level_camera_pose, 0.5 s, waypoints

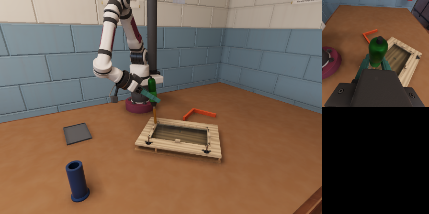R -19 269 695, 73 59 35, 42 2 -91, 31. Camera 426, 1 40 91, 100 -2 0
R495567424573559535542502409031

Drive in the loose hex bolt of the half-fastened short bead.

R498567426568566532543500410000
